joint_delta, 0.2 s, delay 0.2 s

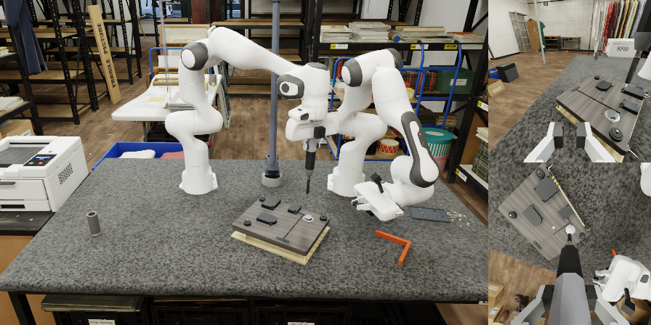R joints 13 4 44 110 -4 67 33, 386 115 368, 1 1 -100, -42 91 0, 32. L joints 29 19 -45 147 93 97 20, 486 278 185, 26 -96 -10, -97 -26 0, 13. Camera 1585 -92 879, -90 -3 -44, -3 100 0

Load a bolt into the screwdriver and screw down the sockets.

R510532497561473418523490 L398593458449401608455500
